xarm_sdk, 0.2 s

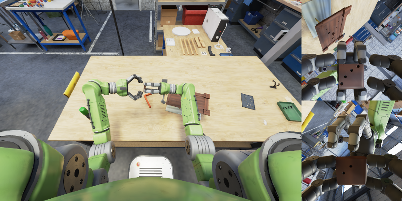R 494 47 308, 3 100 7, -69 -3 73, 37, tips 18 -27 130, 18 26 129, -18 26 130, -18 -27 130. L 505 55 295, 32 -90 -31, 71 0 71, 45, tips 18 31 131, 18 -30 130, -18 -31 130, -18 31 130. Base. Camera 103 1 769, 55 0 -84, 1 -100 0
right.set_servo_cartesian([494.1, 47.1, 308.1, 84.8, 43.2, 174.8])
right.set_gripper_position(249)
right.move_thumb(17.9, -26.5, 129.9)
right.move_index(18.4, 26.4, 129.5)
right.move_middle(-18.4, 26.3, 129.9)
right.move_ring(-18.4, -26.5, 129.9)
left.set_servo_cartesian([504.9, 54.7, 295.2, 114.0, 39.5, 35.2])
left.set_gripper_position(304)
left.move_thumb(18.4, 30.7, 131.1)
left.move_index(18.4, -30.3, 130.4)
left.move_middle(-18.4, -30.6, 130.3)
left.move_ring(-18.4, 30.8, 130.3)
base.move(0.0, 0.0, 0.0)

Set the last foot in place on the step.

right.set_servo_cartesian([493.3, 38.2, 306.4, 85.5, 43.1, 175.2])
right.set_gripper_position(148)
right.move_thumb(18.0, -20.0, 127.4)
right.move_index(18.4, 15.4, 125.5)
right.move_middle(-18.4, 14.5, 125.3)
right.move_ring(-18.4, -14.2, 124.9)
left.set_servo_cartesian([506.6, 95.8, 297.5, 114.0, 39.5, 35.2])
left.set_gripper_position(306)
left.move_thumb(18.4, 30.6, 131.1)
left.move_index(18.4, -30.1, 130.3)
left.move_middle(-18.4, -31.1, 130.1)
left.move_ring(-18.4, 31.3, 130.4)
base.move(0.0, 0.1, 0.0)
